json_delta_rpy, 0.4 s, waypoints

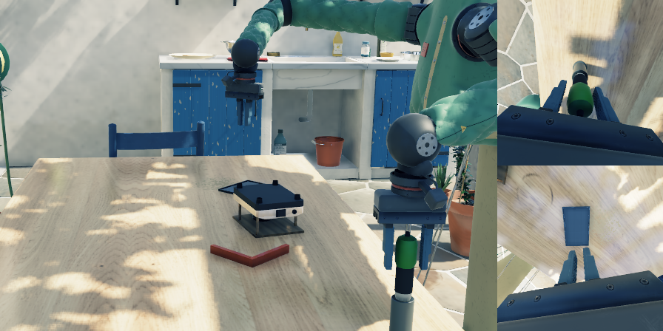R 677 -147 212, 1 0 -100, 84 -54 0, 13. L 534 906 159, 0 2 -100, 99 -11 0, 49. Camera 951 1983 593, -13 -96 -24, -99 13 2

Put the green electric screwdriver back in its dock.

{"left": {"position": {"x": -0.3, "y": 0.2, "z": 2.5}, "grip": 0.54}}
